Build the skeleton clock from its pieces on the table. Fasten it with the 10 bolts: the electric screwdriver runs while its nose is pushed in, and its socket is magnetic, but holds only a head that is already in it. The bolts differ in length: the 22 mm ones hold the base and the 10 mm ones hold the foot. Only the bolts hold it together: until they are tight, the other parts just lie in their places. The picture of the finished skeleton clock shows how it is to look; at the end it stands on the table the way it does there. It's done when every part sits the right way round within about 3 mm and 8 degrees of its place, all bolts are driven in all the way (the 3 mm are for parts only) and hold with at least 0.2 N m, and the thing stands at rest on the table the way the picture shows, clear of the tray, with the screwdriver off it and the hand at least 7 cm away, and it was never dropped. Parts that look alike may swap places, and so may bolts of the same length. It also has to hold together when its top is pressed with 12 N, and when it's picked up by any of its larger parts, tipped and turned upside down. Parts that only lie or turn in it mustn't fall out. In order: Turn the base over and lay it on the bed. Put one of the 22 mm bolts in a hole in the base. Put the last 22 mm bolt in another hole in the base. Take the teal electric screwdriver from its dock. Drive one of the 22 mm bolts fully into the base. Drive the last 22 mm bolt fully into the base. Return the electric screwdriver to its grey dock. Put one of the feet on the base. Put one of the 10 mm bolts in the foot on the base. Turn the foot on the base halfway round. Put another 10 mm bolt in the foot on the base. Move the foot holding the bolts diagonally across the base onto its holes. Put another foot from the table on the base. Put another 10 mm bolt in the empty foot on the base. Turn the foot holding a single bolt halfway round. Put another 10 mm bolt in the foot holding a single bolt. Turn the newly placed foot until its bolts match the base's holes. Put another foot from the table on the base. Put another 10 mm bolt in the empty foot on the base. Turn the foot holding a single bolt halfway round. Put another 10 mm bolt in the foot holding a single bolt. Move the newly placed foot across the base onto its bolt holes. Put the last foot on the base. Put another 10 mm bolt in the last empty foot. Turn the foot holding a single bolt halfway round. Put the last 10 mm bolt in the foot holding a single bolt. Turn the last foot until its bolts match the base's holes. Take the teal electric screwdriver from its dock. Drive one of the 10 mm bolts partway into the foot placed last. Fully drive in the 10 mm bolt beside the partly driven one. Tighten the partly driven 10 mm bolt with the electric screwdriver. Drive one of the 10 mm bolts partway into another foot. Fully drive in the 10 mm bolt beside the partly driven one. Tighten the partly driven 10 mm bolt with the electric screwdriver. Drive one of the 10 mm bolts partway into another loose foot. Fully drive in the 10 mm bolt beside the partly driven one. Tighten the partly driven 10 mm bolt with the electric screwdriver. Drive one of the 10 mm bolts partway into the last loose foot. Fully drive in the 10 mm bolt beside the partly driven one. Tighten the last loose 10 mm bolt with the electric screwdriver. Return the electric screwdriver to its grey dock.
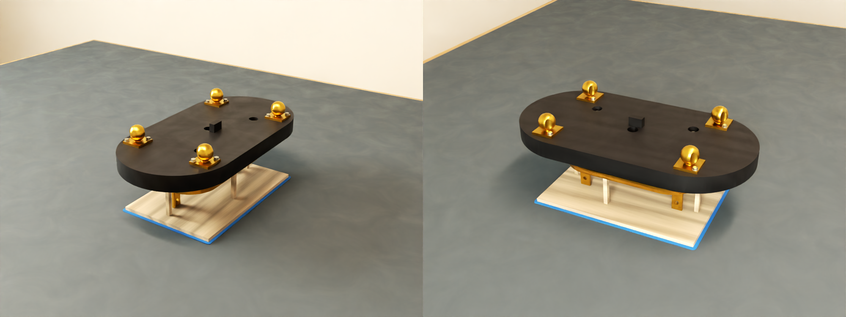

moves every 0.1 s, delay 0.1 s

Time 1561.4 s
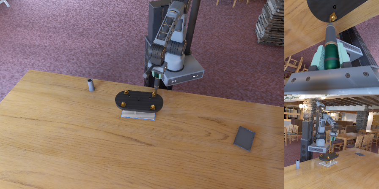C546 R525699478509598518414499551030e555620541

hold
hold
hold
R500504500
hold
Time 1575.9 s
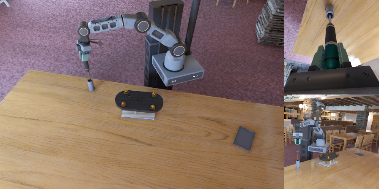C546 R409701518484598489556499417030e501648540

R501528500
R501526500
R500521501
R500514500
R501506500
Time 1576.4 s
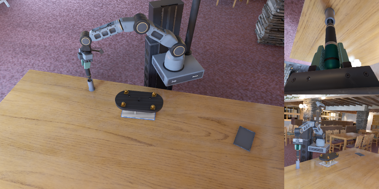C546 R409716518484598489556499417030e499650540

R501501500
hold
hold
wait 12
R500500500
R500502500
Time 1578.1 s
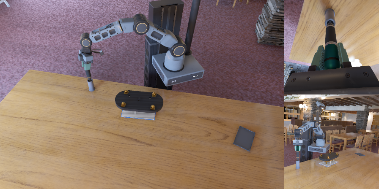C546 R409718518484598489556499417030e499650540

R500503500
R501504500
R501504500
R500504500
R500504500
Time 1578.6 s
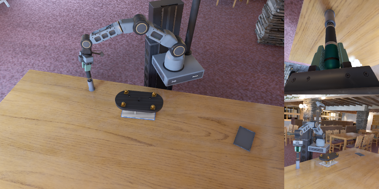C546 R409720518484598489556499417030e499651540

R500504500
R500504500
R500504500
R501504500
R500504500
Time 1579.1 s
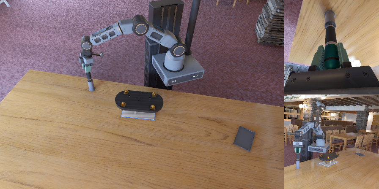C546 R409723518484598489556499417030e498652539

R500499500
hold
hold
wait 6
R500500500500500501520
hold
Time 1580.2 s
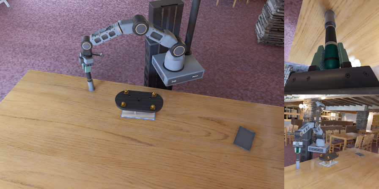C546 R409723518484598489556499417030e498652539

hold
hold
hold
hold
hold
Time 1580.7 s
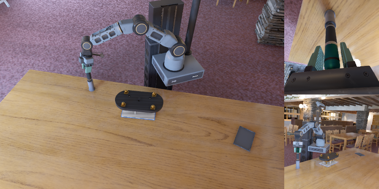C546 R409723518483598488556500417046e498651539

hold
R500497500
R500493500
R500486500
R500476500
